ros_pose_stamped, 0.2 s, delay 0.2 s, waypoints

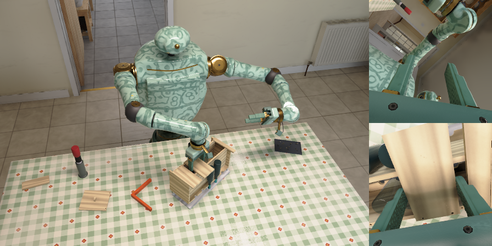R 531 41 183, -1 0 -100, 58 -82 0, 69. L 436 310 332, 0 -100 0, 50 0 86, 44. Base. Camera 1484 -218 1318, -73 15 -67, 19 98 1
right_pose: {position: {x: 0.5312, y: 0.0406, z: 0.1826}, orientation: {x: -0.953, y: -0.302, z: 0.004, w: 0.001}}
right_gripper: {position: 0.0692}
left_pose: {position: {x: 0.4360, y: 0.3095, z: 0.3316}, orientation: {x: 0.682, y: 0.185, z: -0.183, w: 0.683}}
left_gripper: {position: 0.0442}
base: {forward: 0.0000, left: 0.0000, turn_left: 0.000}

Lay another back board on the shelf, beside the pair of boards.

right_pose: {position: {x: 0.5315, y: 0.0406, z: 0.1819}, orientation: {x: -0.952, y: -0.307, z: 0.004, w: 0.002}}
right_gripper: {position: 0.0752}
left_pose: {position: {x: 0.4353, y: 0.3089, z: 0.3314}, orientation: {x: 0.682, y: 0.184, z: -0.184, w: 0.684}}
base: {forward: 0.0000, left: 0.0005, turn_left: 0.000}
